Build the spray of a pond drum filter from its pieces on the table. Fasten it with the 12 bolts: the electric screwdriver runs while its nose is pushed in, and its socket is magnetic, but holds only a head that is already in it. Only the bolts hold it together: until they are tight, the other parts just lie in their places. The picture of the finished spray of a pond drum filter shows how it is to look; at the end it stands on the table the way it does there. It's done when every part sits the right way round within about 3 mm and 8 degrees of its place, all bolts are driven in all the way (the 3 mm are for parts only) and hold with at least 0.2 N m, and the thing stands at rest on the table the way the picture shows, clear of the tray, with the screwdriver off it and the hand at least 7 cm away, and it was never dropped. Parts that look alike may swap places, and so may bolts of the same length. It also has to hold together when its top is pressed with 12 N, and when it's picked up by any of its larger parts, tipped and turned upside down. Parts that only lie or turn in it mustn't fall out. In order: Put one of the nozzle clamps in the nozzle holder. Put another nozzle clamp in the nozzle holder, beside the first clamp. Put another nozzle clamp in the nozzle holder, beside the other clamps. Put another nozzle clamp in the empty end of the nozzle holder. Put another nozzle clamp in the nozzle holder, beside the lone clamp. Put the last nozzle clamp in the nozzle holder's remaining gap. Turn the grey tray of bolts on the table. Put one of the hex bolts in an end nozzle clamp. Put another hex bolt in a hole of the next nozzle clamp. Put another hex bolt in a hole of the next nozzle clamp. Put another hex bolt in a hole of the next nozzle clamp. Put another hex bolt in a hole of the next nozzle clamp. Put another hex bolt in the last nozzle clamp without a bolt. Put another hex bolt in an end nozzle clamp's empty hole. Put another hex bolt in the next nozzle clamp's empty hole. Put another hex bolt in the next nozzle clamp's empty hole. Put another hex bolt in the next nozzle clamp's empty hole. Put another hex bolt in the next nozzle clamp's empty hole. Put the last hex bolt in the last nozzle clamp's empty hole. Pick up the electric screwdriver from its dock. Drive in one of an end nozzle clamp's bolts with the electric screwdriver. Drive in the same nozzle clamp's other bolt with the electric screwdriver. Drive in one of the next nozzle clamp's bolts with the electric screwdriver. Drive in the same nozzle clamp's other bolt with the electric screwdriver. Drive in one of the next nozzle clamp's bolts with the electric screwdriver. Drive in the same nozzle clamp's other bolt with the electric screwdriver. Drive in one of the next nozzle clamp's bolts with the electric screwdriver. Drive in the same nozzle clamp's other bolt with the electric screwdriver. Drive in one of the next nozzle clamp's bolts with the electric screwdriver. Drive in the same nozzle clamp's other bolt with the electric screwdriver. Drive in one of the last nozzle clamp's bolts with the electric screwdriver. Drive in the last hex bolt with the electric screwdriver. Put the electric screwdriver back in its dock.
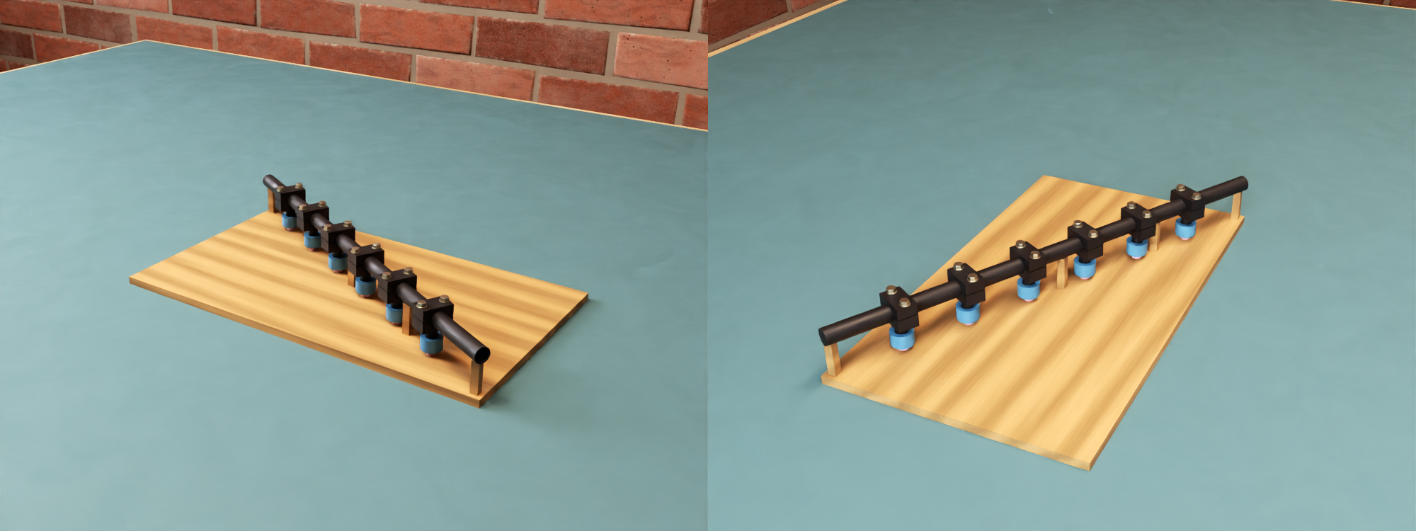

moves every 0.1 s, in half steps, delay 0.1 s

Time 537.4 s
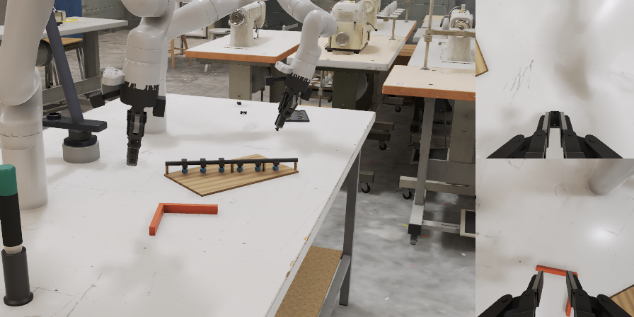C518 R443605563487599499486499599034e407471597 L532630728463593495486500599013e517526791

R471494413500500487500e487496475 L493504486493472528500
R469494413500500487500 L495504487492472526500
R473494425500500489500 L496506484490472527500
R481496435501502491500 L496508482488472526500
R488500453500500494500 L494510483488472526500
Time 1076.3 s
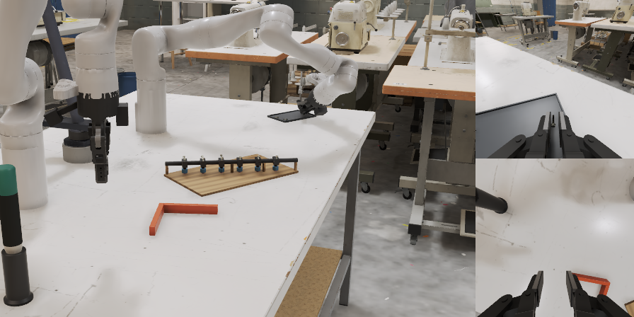C518 R434604536500600499486501599034e403470586 L560638806472554579594501533011e526553709

L497500497
hold
L501500497
L502498499
hold
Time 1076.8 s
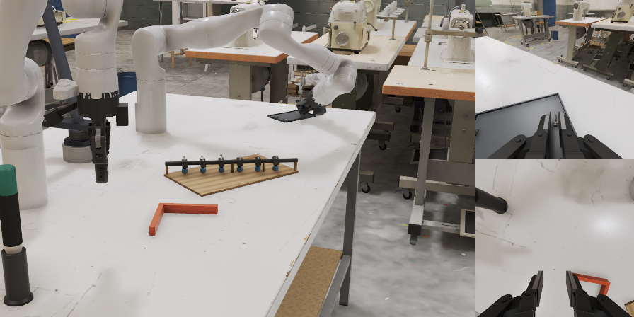C518 R434604536500600499486501599034e403470586 L560638805472554579594501533011e525553708

hold
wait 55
L502502499
hold
L501504502
L499506503
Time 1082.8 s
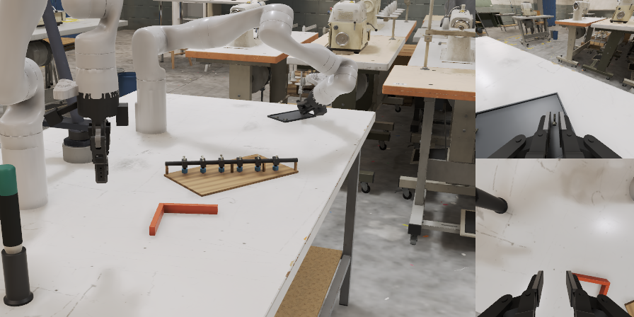C518 R434604536500600499486501599034e403470586 L560638805472554579594501533011e526553708

hold
L500506500
hold
L500506500500500500494
L498506501500500500494
L498506501500500500494
hold
